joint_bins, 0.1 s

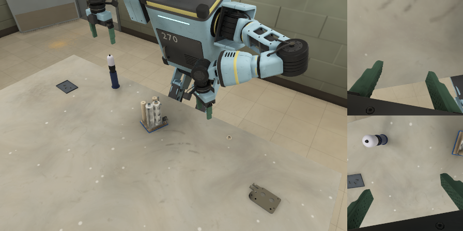R joints 1 138 34 127 -50 68 -128, 358 -243 361, 0 0 -100, 0 100 0, 110. L joints 123 63 -120 138 -98 80 45, 312 282 148, -8 11 -99, -49 -87 -5, 70. Torso joints 451. Base. Camera 1040 637 853, -60 -43 -67, -58 81 0

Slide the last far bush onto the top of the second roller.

128 128 128 128 128 128 128 255 124 145 124 130 117 124 120 163 128 128 128 128
